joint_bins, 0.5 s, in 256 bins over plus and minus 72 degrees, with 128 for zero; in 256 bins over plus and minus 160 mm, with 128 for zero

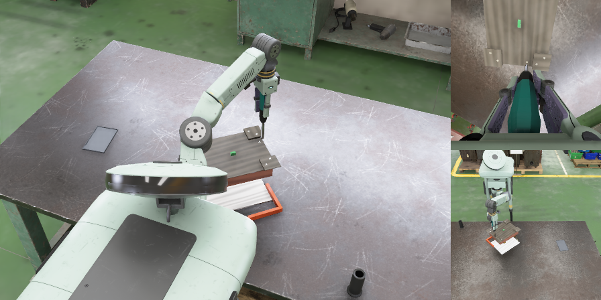R joints -29 119 89 47 69 110 -158, 842 22 336, 0 0 -100, 71 71 -1, 27. Torso joints 616. Base. Camera -468 -399 1448, 67 29 -69, 39 -92 -1

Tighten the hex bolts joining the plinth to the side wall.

128 128 128 128 128 128 128 0 128 128 128 128
